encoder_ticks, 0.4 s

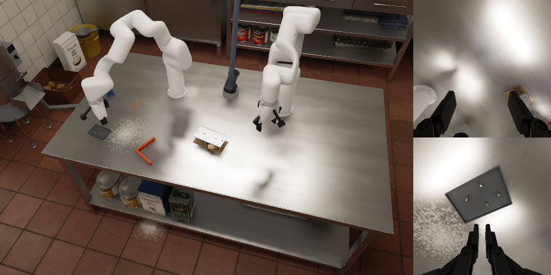R joints -17 19 -21 123 11 40 -8, 453 -629 828, 1 0 -100, -60 -80 0, 11. L joints -3 -24 11 143 5 61 55, 400 271 971, 0 0 -100, 77 -64 0, 84. Camera 1519 353 2156, -62 -22 -76, -28 96 -4
1855,2266,1812,3443,2172,2501,1957,11,2019,1777,2177,3671,2107,2740,2678,84

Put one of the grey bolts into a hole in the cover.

1832,2271,1826,3437,2168,2500,1863,11,2019,1777,2177,3671,2107,2740,2678,84
